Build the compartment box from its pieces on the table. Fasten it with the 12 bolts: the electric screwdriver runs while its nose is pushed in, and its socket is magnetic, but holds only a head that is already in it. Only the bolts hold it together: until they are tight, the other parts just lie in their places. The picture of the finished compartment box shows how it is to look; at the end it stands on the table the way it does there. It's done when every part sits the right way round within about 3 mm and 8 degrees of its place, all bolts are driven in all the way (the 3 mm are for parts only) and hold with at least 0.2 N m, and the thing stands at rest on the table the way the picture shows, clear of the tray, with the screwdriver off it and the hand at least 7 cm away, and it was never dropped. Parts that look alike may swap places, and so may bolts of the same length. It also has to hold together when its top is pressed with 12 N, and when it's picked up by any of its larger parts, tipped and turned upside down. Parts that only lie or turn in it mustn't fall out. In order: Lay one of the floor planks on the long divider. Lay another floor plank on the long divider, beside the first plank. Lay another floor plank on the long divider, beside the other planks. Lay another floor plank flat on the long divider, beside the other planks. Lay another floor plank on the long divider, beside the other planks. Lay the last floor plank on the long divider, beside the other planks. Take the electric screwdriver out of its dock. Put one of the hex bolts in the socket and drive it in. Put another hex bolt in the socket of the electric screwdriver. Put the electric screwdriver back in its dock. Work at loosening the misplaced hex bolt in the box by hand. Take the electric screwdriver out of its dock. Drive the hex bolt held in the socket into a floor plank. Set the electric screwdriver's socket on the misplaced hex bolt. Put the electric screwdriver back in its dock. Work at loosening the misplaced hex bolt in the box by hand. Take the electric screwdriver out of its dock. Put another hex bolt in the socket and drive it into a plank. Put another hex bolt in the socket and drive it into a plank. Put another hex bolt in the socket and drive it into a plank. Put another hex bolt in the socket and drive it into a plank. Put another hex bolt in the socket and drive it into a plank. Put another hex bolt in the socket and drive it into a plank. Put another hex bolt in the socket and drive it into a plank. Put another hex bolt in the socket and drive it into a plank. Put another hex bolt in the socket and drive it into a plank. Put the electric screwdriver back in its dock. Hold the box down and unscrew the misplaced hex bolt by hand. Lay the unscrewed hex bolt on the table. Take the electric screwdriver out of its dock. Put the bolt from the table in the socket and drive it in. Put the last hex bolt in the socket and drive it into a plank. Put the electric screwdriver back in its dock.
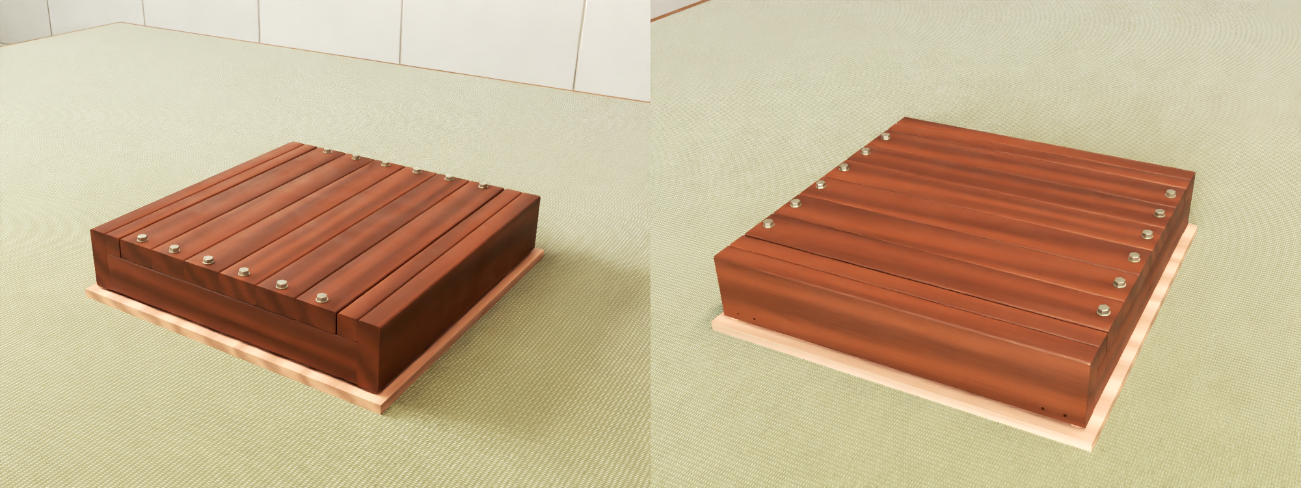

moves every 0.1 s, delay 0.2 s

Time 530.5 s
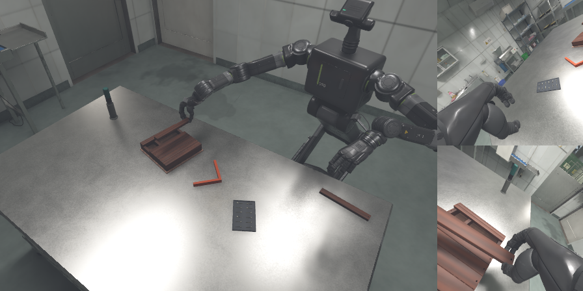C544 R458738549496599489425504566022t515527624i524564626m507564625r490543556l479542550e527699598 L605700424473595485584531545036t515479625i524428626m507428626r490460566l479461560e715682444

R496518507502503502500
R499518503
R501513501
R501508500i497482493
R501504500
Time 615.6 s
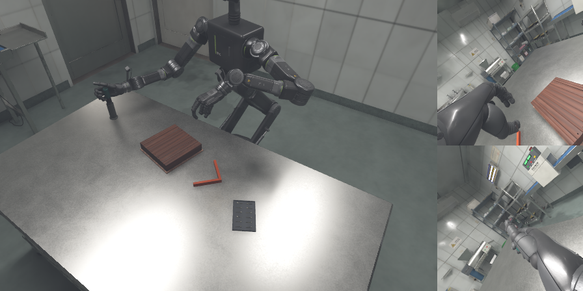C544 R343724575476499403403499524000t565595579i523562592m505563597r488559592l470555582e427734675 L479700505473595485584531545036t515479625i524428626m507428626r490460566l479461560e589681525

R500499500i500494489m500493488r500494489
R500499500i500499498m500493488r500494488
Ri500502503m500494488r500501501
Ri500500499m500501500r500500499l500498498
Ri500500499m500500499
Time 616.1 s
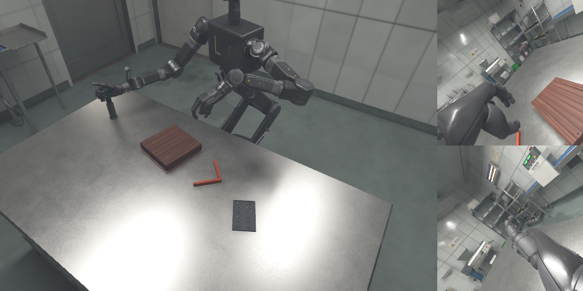C544 R342724574476499403403499524000t565595579i522552578m505551578r488548575l470558585e427734674 L479700505473595485584531545036t515479625i524428626m507428626r490460566l479461560e589681525

Rr500500499l500498498
Ri500499498m500500498r500500499l501498498
Rm500500498r500500498l501498498
Rl500498498
Ri500499498m500499497r500499498l500498498
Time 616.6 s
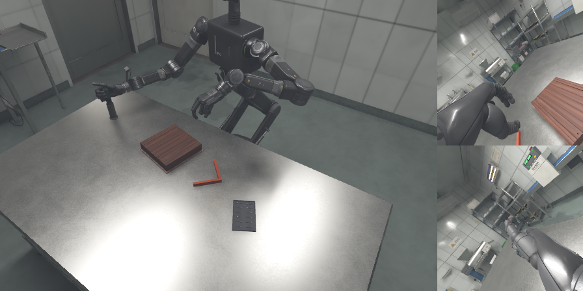C544 R342724574476499403403499524000t565595579i522553579m505550577r488548576l470556583e427734674 L479700505473595485584531545036t515479625i524428626m507428626r490460566l479461560e589681525

R500496501
R500491501499500500500i500499498r500499498
R501482501i500499498l500499499
R501473501m500499497r500500497
R500464502i500499497r500500497
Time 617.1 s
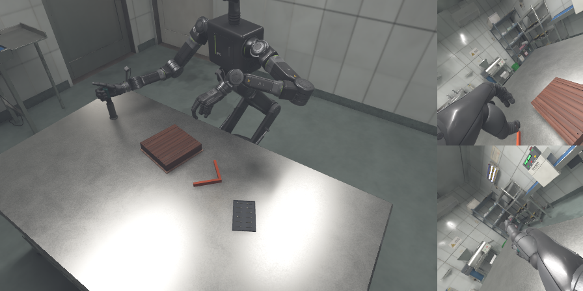C544 R342723574476499403403499524000t565595579i522552578m505548577r488547575l470553580e427733674 L479700505473595485584531545036t515479625i524428626m507428626r490460566l479461560e589681525

R500457503l500499499
R500454503m500500497r500500498
R501456502e478476509
R501462501i500499497m500500497r500500497l500499499
R500471501501500500500
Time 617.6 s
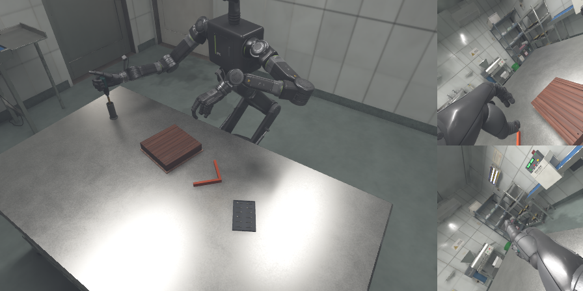C544 R342707575476498403403499524000t565595579i522551577m505547576r488546575l470552579e419726678 L479700505473595485584531545036t515479625i524428626m507428626r490460566l479461560e589681525

R501482501r500500497
R501490501m500500497r500500497l500499499
hold
Rr500500497
Rl501499499
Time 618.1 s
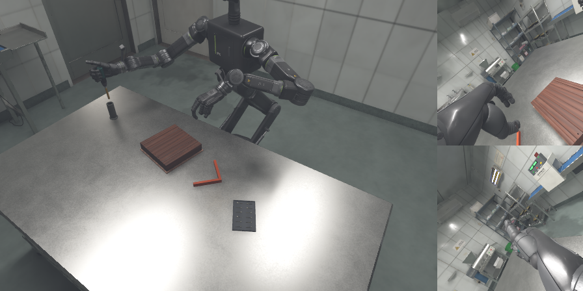C544 R342693575476499403403499524000t565595579i522550577m505547576r488545574l470551578e413719680 L479700505473595485584531545036t515479625i524428626m507428626r490460566l479461560e589681525

Rm500500497r500500497
hold
Rl500499499
Rr500500497
hold
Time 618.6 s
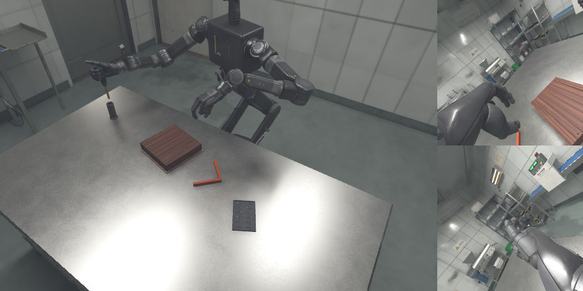C544 R342693575476498403403499524000t565595579i522550576m505547575r488545574l471550576e413719680 L479700505473595485584531545036t515479625i524428626m507428626r490460566l479461560e589681525

Rl500499499
Rr500500497 Li500499500
Lt500506501i499492501m499507495
Ri500499497m500500497 Lt500517501i496480501m498522481
Rr500500497l500499499 Lt500527500i495476500m499525465
Lt500526498i494476497m501517460
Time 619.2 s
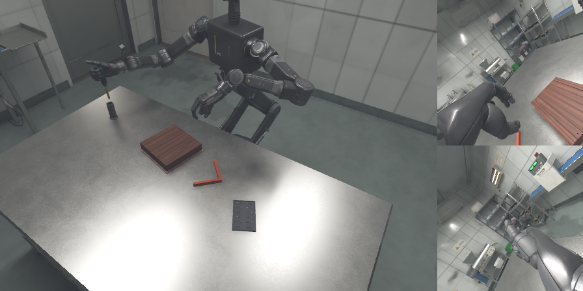C544 R342693575476498403403499524000t565595579i522550576m505546575r488544573l471549575e413719680 L479700505473595485584531545036t515479625i524427626m507429625r490460566l479461560e589681525

Rm500500496 Lt500517497i495486496m501507474
Rr500500497 Lm501501486
Lm500501494
Lm500500496
Lm500500499
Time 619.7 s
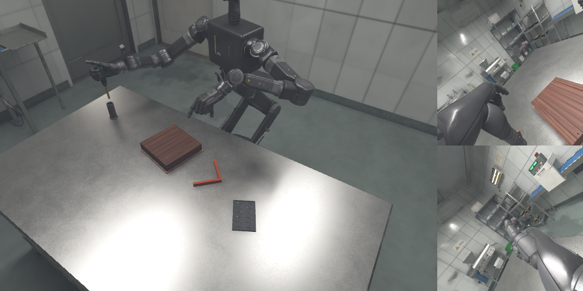C544 R342693575476498403403499524000t565595579i522549576m505546575r488544573l471548575e413719680 L479700505473595485584531545071t515511623i516395624m506457578r490460566l479461560e589681525

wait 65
R500492501
R501483501
R501474501e490485501
R500471501
R500473501
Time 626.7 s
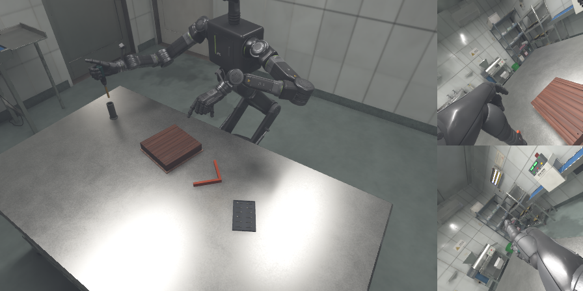C544 R342691575476498403403499524000t565595579i522549576m505545575r488543573l471548575e412718679 L479700505473595485584531545072t515512623i515394623m506456575r490460566l479461560e589681525

R500479501
R500486501
hold
hold
hold
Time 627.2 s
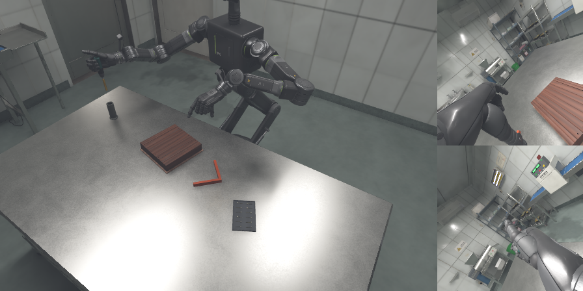C544 R342679575476499403403499524000t565595579i522549576m505545575r488543573l471548575e408712679 L479700505473595485584531545072t515512623i515394623m506456575r490460566l479461560e589681525

hold
B500502501
B498510503
B494523506
B491536509
B489546511
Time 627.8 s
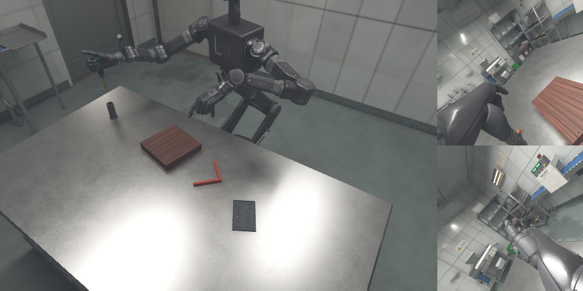C544 R343679573477498403403500523000t565595579i522549576m505545575r488543573l471548575e409712678 L481700504474595484584531545072t515512623i515394623m506456575r490460566l479461560e591681524

B487553513
B486557514
B486556515
B487552514
B489544512
